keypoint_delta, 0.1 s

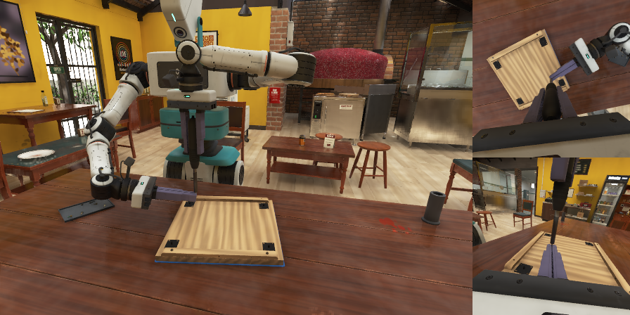R -133 365 722, 97 19 14, 15 0 -99, 1. L -121 211 724, 0 100 2, -95 -1 33, 30. Base. Camera 440, 0 31 95, 100 -1 0

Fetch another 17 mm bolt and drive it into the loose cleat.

R500499500500500496499500505 L499499500531500493472500507
